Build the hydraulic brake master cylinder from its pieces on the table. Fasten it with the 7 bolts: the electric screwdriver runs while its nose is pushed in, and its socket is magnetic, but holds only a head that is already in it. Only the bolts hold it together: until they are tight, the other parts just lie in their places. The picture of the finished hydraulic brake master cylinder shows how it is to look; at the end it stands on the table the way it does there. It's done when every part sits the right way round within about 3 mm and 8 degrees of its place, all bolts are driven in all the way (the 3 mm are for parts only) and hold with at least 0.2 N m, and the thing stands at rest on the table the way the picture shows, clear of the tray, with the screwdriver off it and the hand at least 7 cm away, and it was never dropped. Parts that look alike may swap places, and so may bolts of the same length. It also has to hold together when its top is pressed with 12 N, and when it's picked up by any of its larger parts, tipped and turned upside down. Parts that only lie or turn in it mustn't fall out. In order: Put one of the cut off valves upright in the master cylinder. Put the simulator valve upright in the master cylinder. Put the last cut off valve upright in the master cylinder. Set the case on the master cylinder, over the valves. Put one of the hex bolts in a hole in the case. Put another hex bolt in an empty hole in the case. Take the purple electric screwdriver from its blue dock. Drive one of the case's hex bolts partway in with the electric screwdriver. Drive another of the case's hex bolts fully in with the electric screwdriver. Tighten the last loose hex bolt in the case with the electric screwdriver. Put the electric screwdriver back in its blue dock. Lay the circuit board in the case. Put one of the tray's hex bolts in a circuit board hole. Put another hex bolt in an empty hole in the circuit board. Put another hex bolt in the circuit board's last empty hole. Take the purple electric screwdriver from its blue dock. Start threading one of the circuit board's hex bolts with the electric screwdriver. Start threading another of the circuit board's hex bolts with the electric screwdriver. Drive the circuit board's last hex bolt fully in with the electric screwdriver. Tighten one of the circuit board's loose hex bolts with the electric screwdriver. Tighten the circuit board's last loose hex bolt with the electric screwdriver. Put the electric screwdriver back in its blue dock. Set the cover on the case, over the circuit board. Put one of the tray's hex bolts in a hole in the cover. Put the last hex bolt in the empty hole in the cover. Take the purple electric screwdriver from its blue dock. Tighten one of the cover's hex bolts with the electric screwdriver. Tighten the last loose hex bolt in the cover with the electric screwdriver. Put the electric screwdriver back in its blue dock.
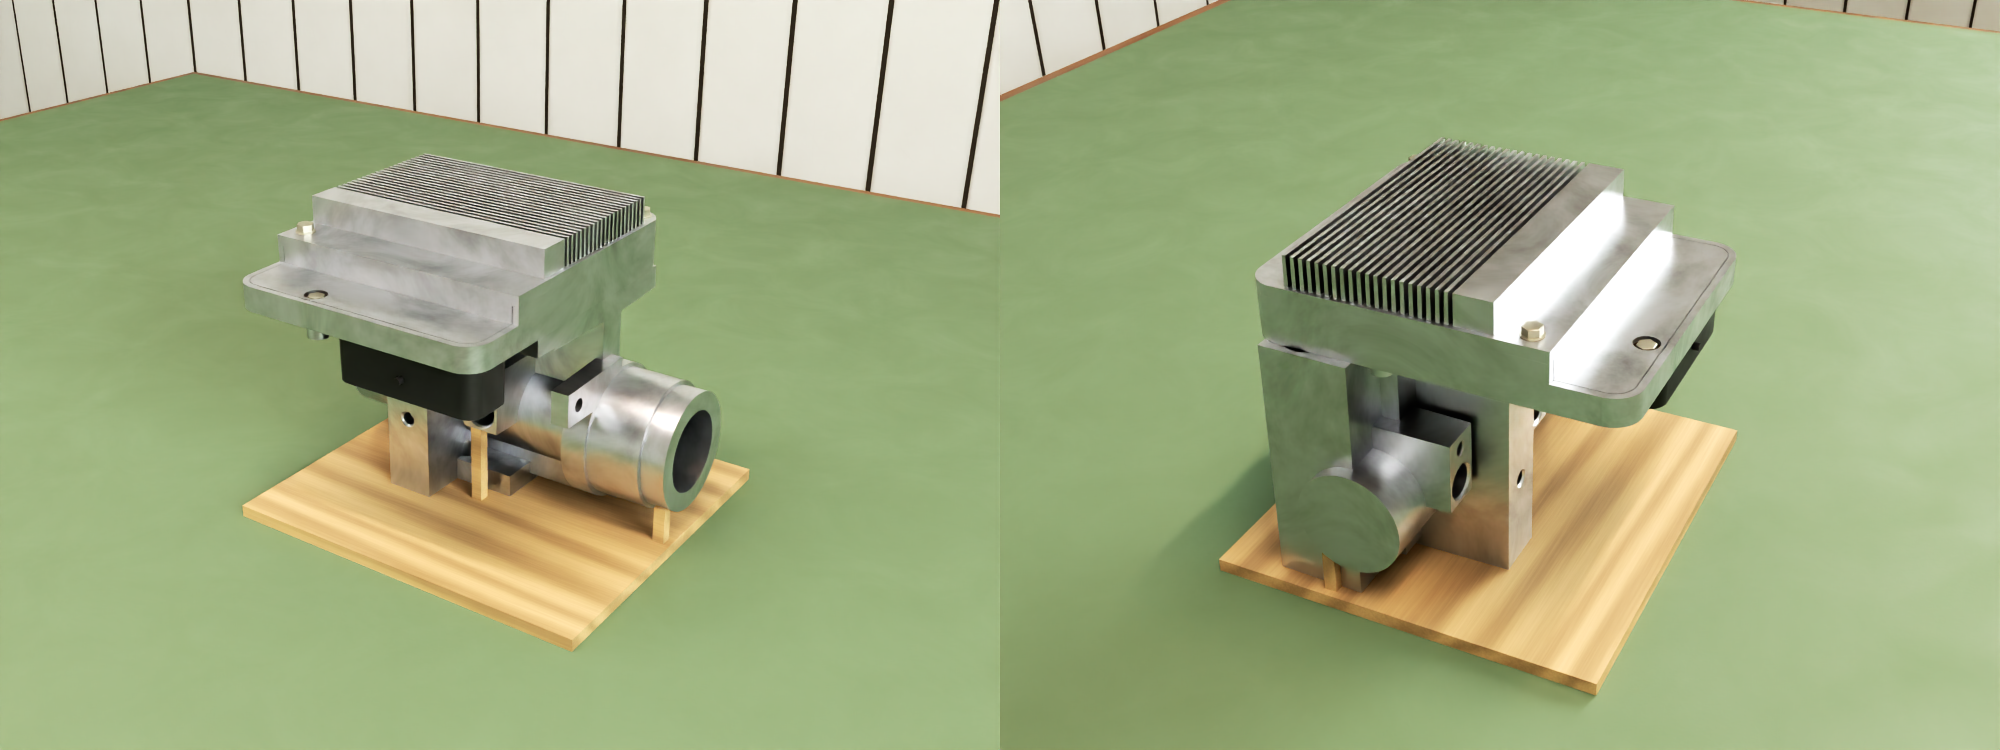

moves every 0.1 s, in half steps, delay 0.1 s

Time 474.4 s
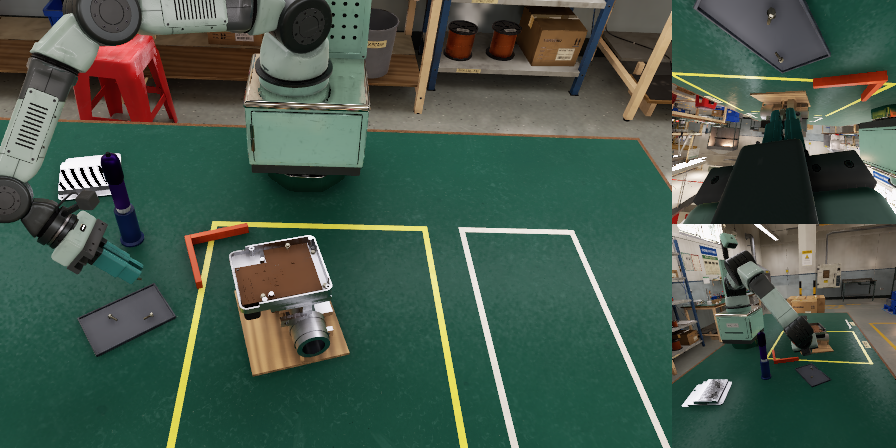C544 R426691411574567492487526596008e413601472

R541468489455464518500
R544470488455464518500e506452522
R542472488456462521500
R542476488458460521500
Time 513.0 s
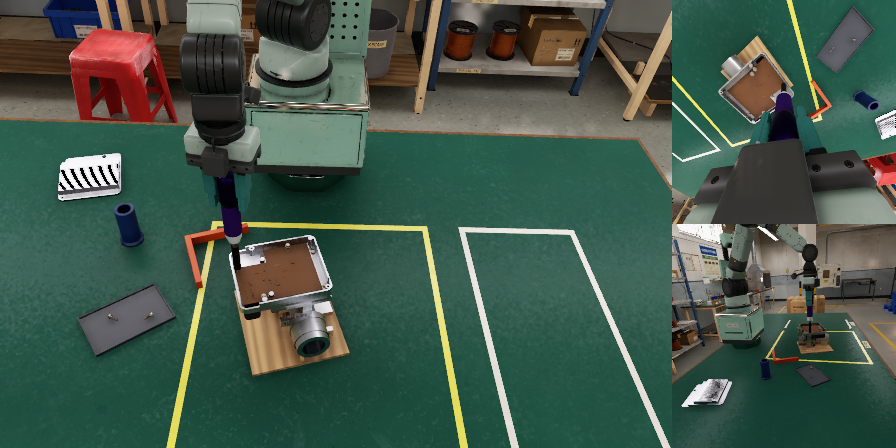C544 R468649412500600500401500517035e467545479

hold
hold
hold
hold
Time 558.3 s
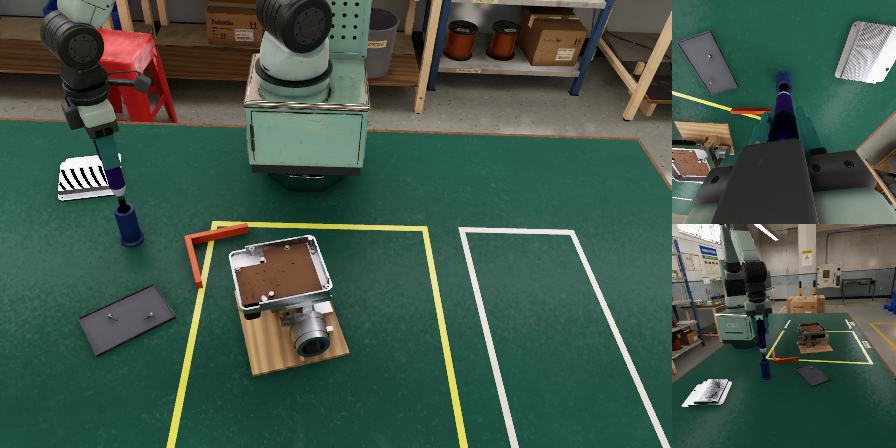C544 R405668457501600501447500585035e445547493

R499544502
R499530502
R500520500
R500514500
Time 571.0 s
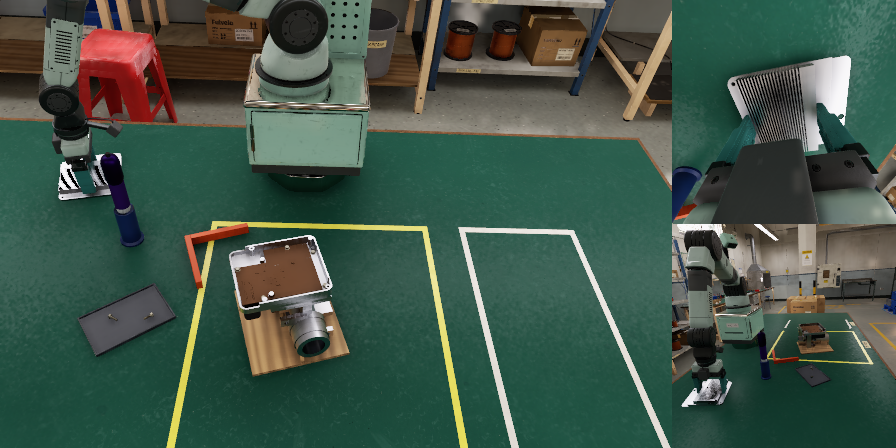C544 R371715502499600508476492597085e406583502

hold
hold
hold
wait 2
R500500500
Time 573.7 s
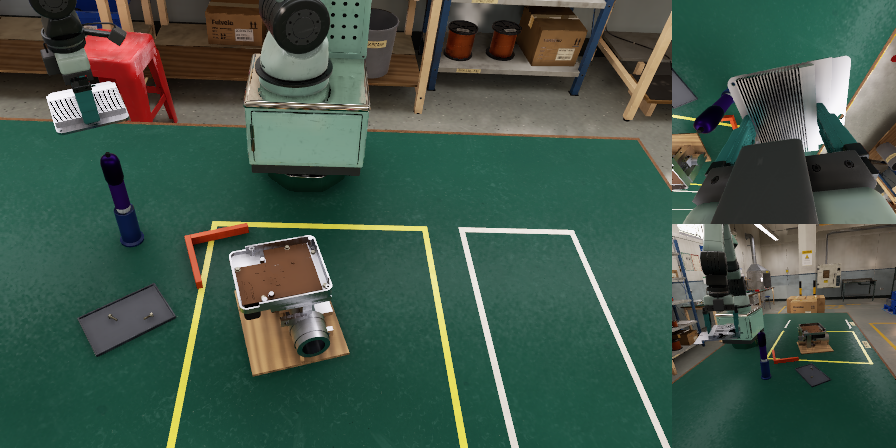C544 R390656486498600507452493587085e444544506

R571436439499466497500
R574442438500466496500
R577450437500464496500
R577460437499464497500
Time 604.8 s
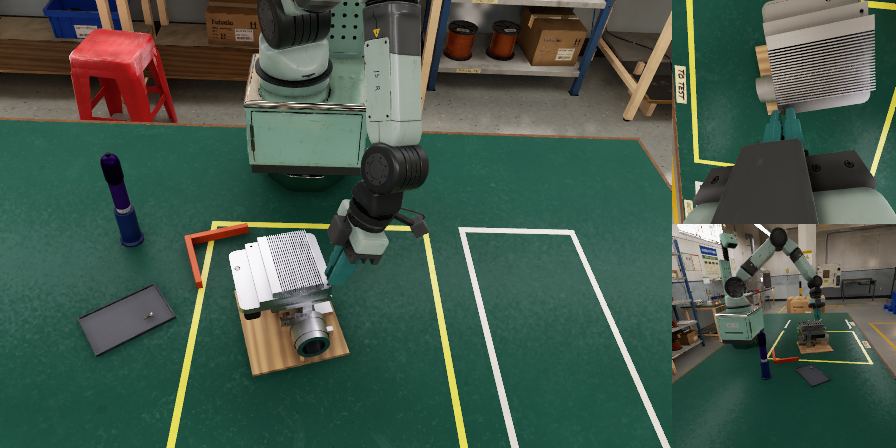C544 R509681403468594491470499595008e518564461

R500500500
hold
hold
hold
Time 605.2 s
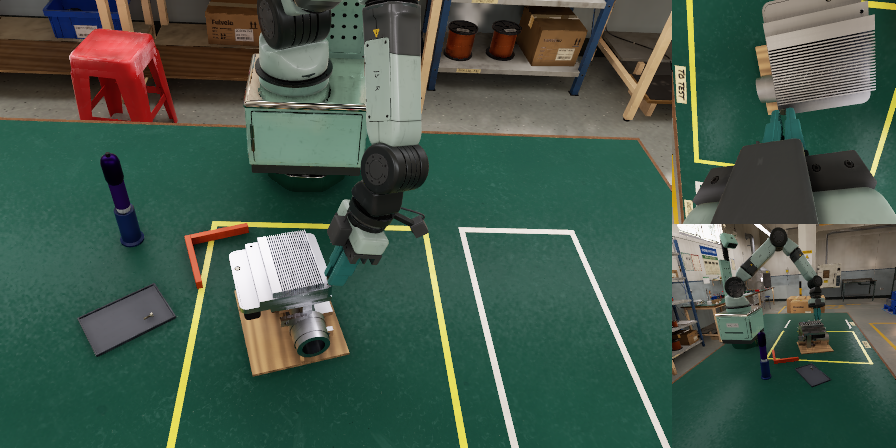C544 R509681403468594491470499595008e518564461

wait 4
R498500499
hold
hold
hold
R499500502
R497500501
R498500499
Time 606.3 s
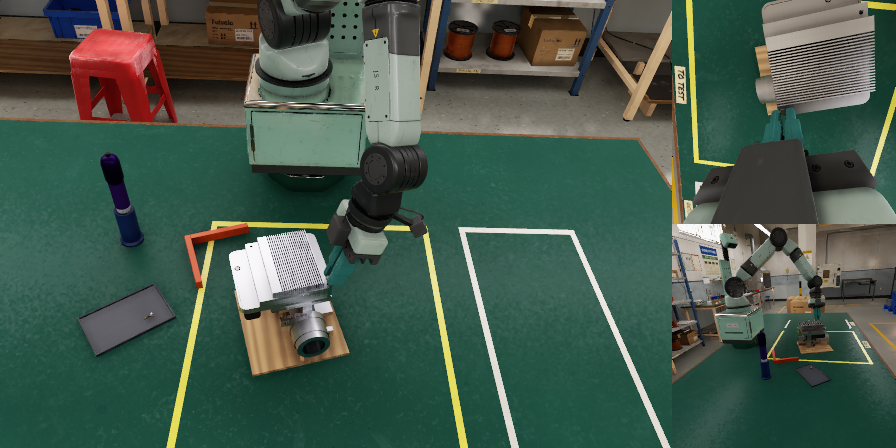C544 R509681403468594491470499595008e518564461

R499500497
R501502498
R503502499
R504502502
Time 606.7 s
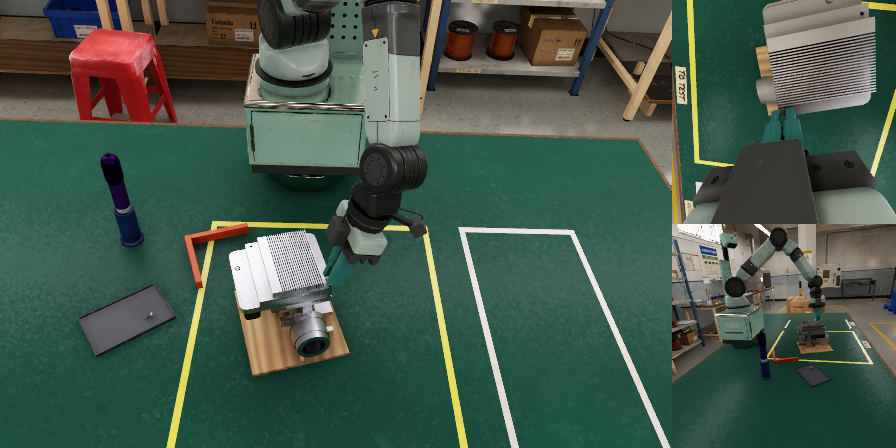C544 R508681403468594491470499595008e518564460

R501502503
hold
R498500499
hold
R500500500
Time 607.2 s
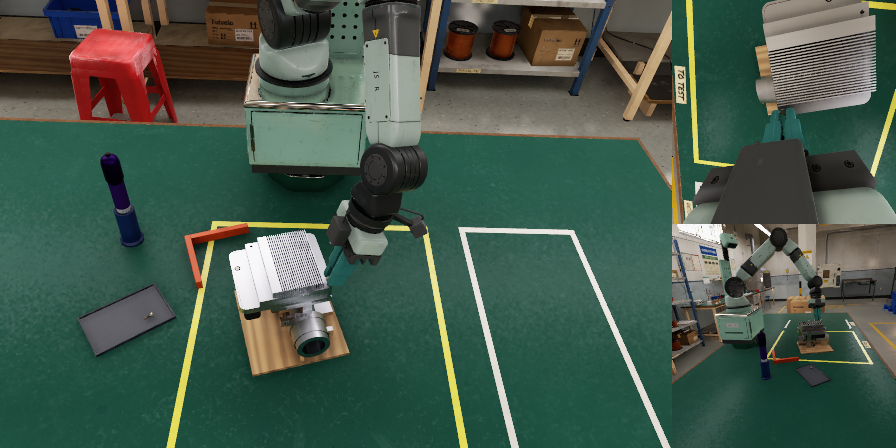C544 R509681403468594491470499595008e518564461

R500504500
R500506500
R500508500
R500508500
R500506500
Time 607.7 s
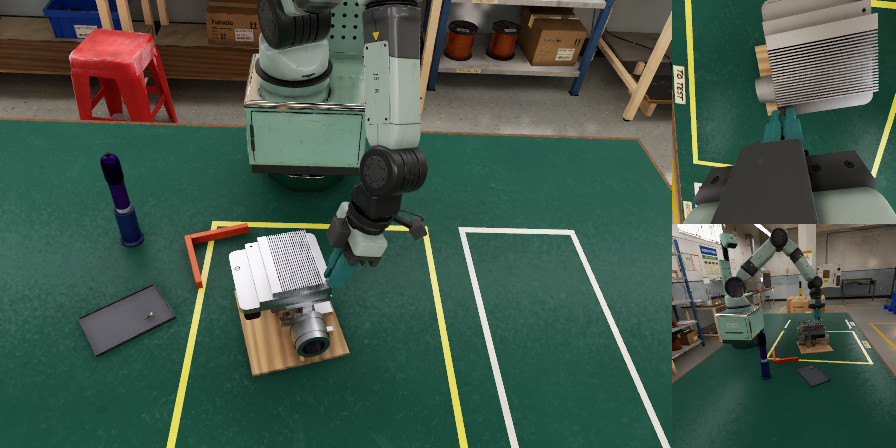C544 R509682403468594491470499595008e518565460

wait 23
R498500499
hold
hold
hold
hold
hold
hold
hold
hold
hold
hold
hold
hold
hold
hold
hold
hold
hold
hold
hold
hold
hold
R500502500499500502505
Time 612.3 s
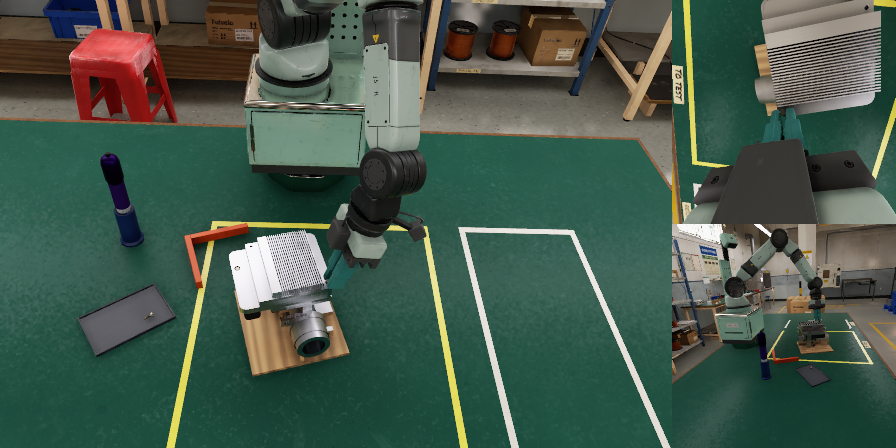C544 R509683403468594491470499595008e518565460

hold
hold
hold
hold
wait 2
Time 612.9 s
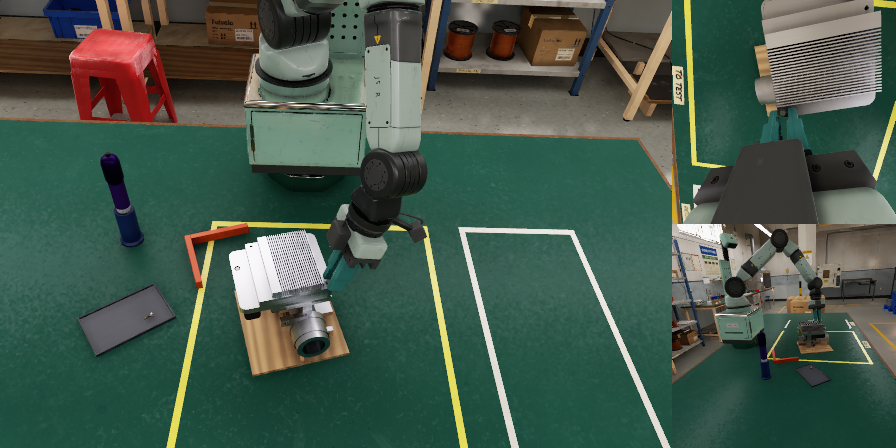C544 R509683403467594490470499595013e519565460

hold
R500496500
R498486499
R498478499
R498474499
R498474499500500500517
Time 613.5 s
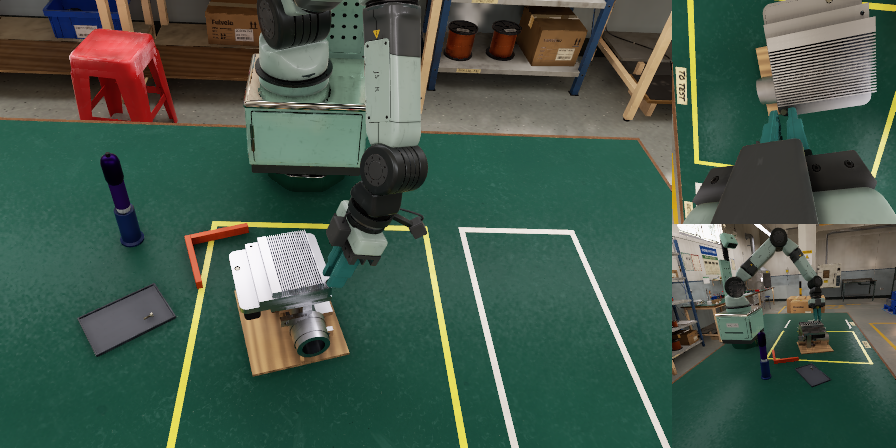C544 R508680403467594490470499595013e518564461

R500476500
R500484500
hold
R501498498
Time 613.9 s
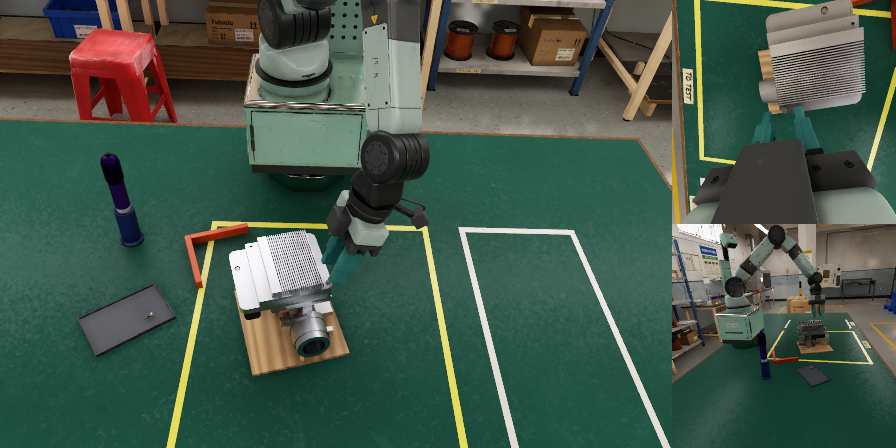C544 R508676403467594490470499595030e517561463

hold
hold
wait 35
R500490500
R497468501
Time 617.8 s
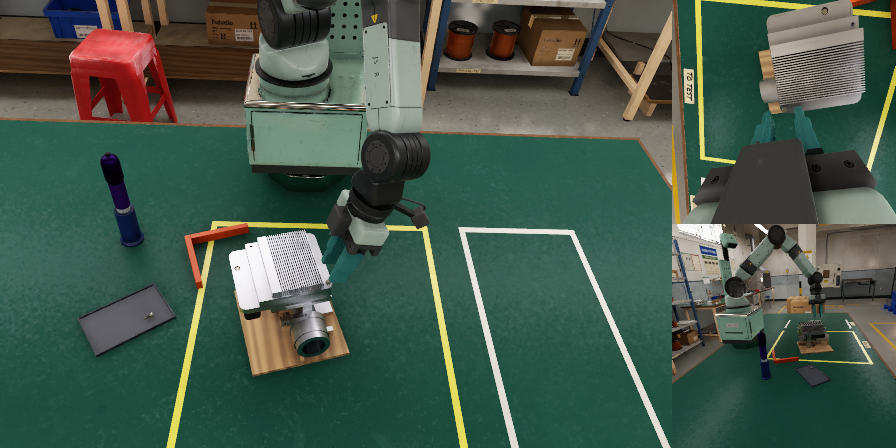C544 R508675402467594490470499595030e517561463

R493442501
R484422502500498500500
R469412502499496502500
R451414503498496504500
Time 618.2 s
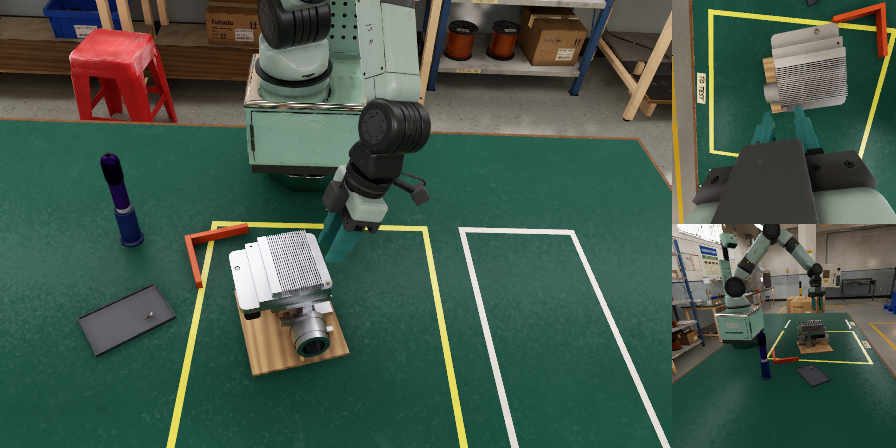C544 R506662403467594490469500595030e513555468

R431422503498494506500
R417436502498492506500
R407454504497490507493
R400472505496490509500
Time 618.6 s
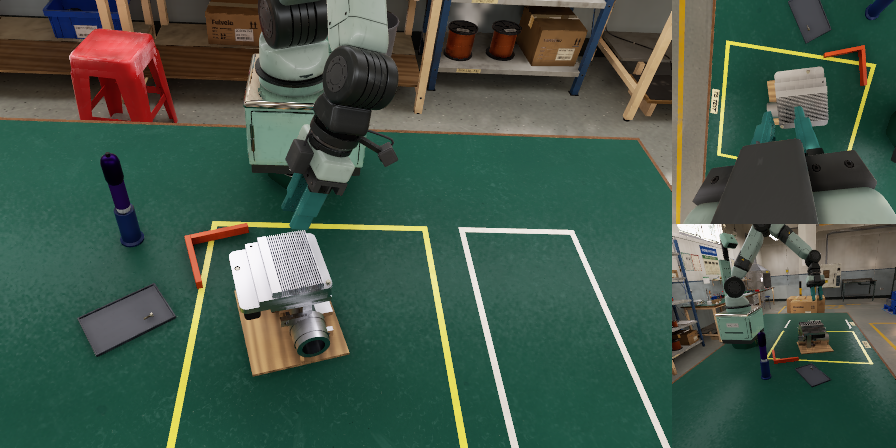C544 R490646403465592486464501593030e505546477

R397492506496490509500
R397508508496490509500
R398522509496490509493
R398536509496490509500
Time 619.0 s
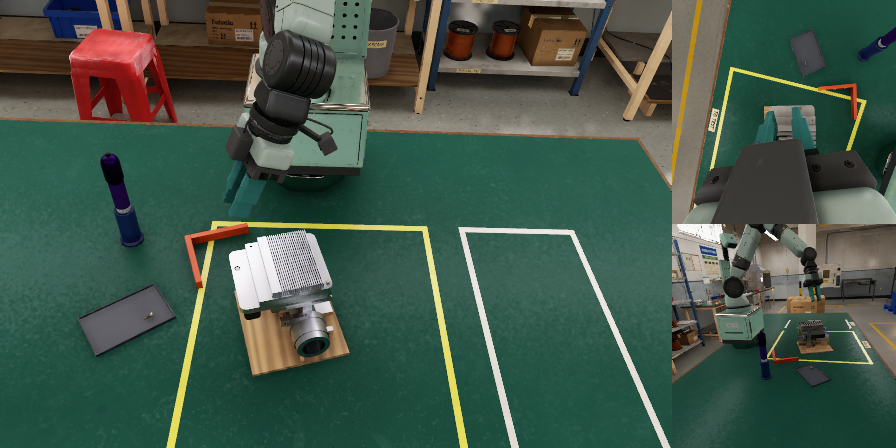C544 R468645405460589480457501590017e498543481

R404548507497490507500
R409558505497492507500
R419562502497492507500
R425570503498494506500
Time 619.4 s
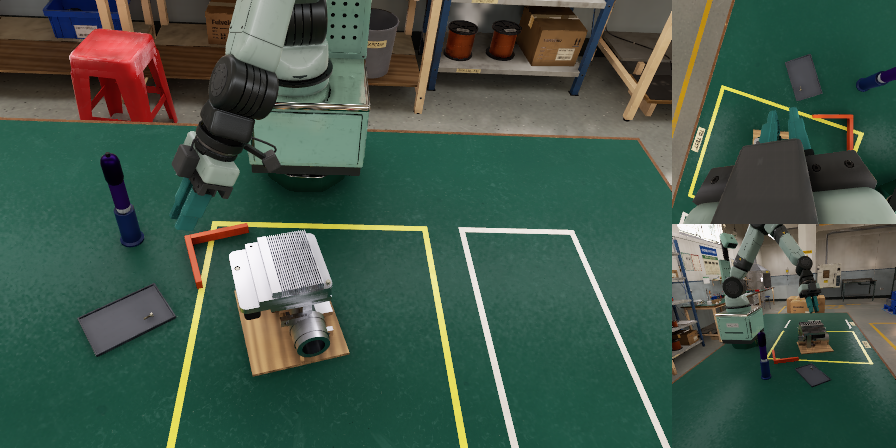C544 R447656406456587475451500587016e494546474

R433578504498494506500
R442586504
R451592503498496504500
R455596503
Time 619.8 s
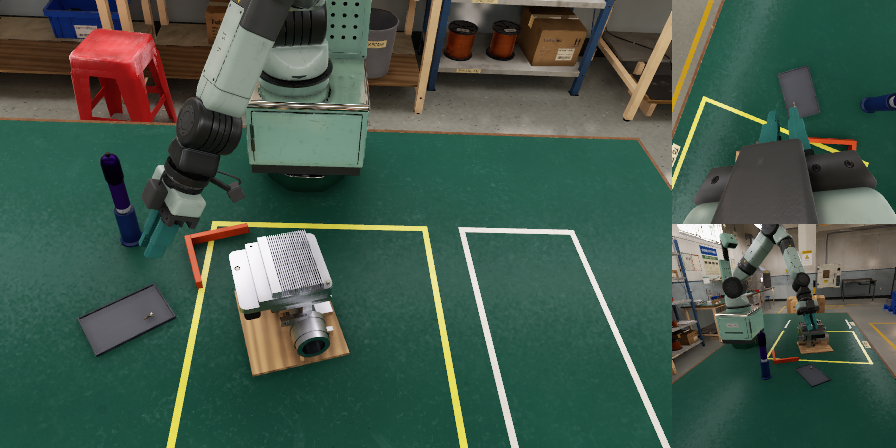C544 R433674407455585473448499585016e494557460

R467596501
R471600501e523610431
R480600500
R488594502
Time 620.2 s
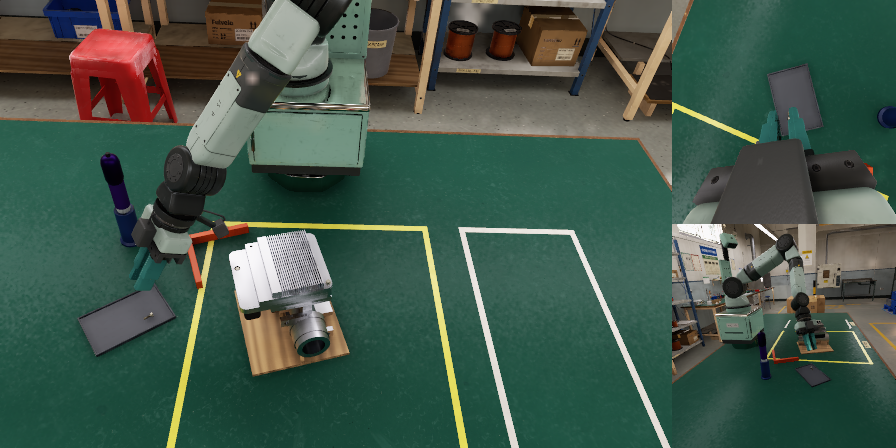C544 R426695407454584472447499585016e498578444

R493578501
R498552499
R502536501
R502526501
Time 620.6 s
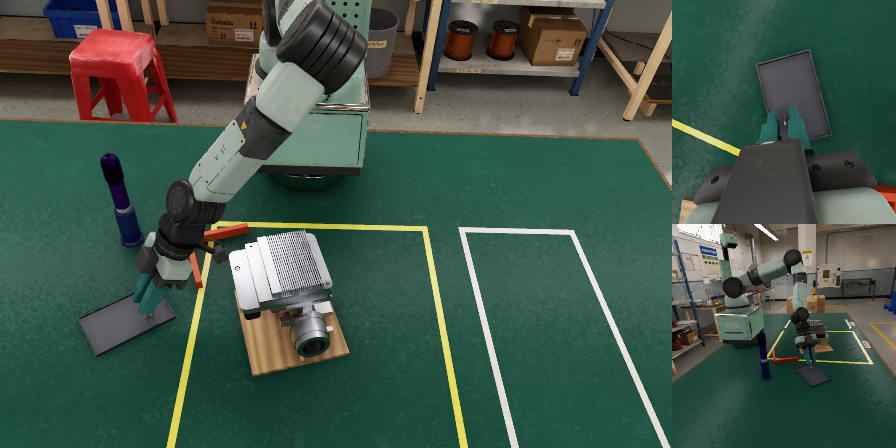C544 R424710407454584472447499585016e501596436

R502520501
hold
hold
hold
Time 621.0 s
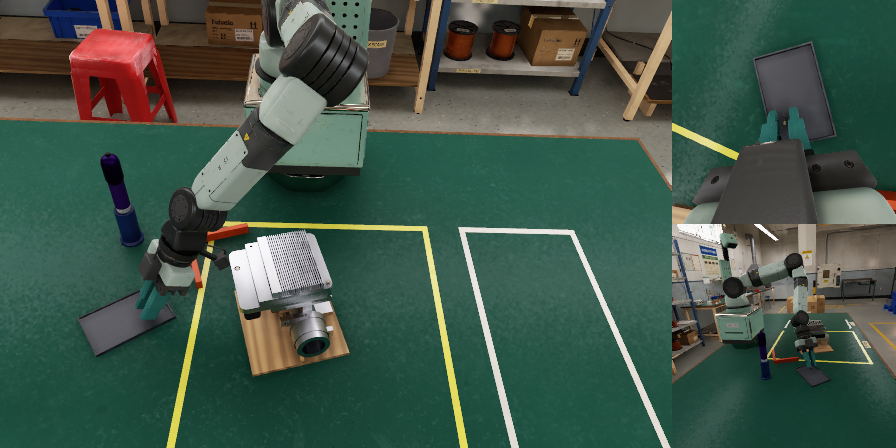C544 R425713407454584472447499585016e502600435

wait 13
R500502500
R500504500
R501508498
R501510498
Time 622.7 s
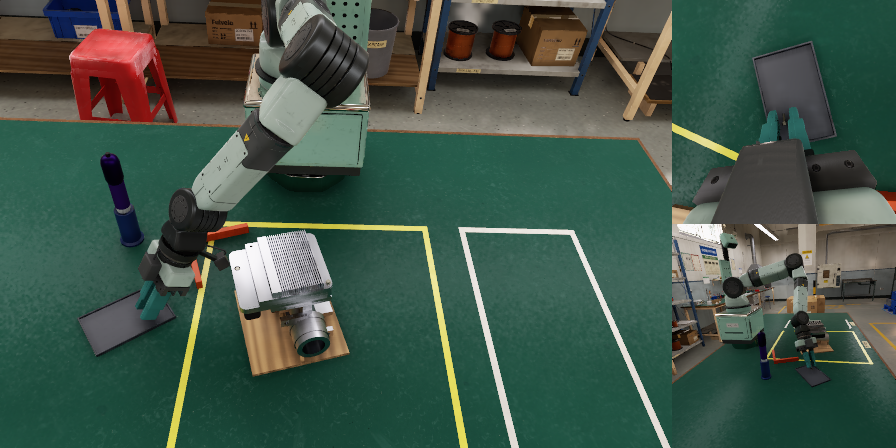C544 R425714407454584472447499585016e502601435

R501510498498500499500
R501508498
R500508500
R500500500
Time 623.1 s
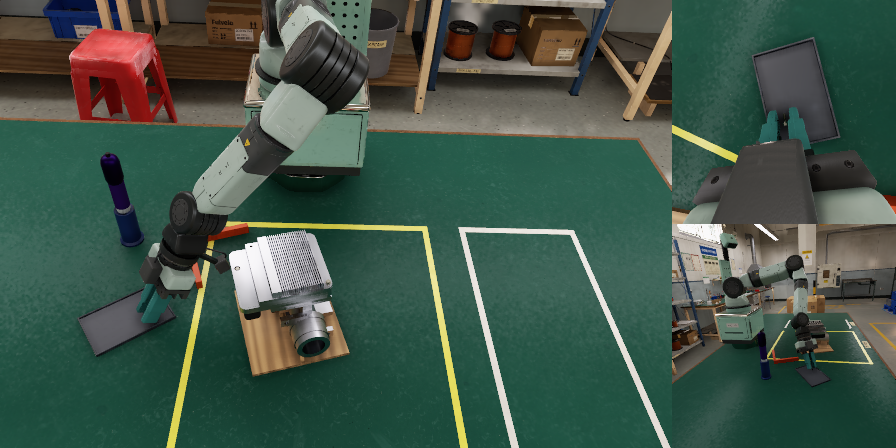C544 R425716407454584471447500585016e502603435

hold
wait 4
R500500500500500500497
hold
hold
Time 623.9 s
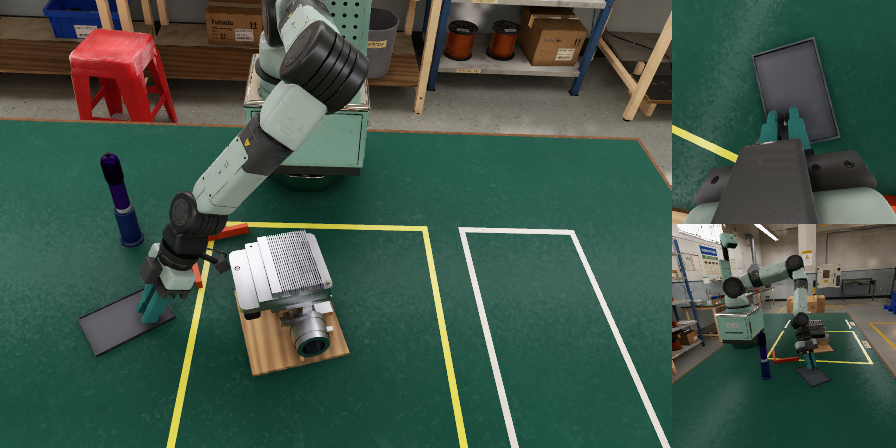C544 R425716407454584471447500585016e502603435

R502500501500500500497
hold
R500500500500500500497
hold
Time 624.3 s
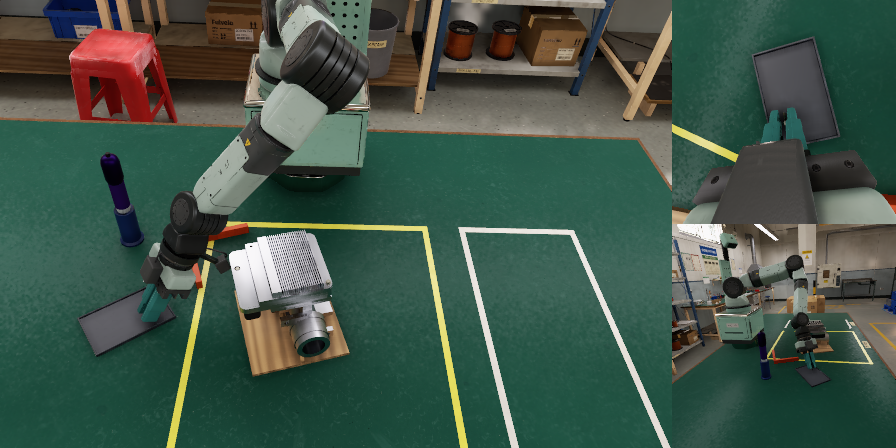C544 R425716407454584471447500585011e502603435

hold
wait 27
R500498500
R500486500
R500472500
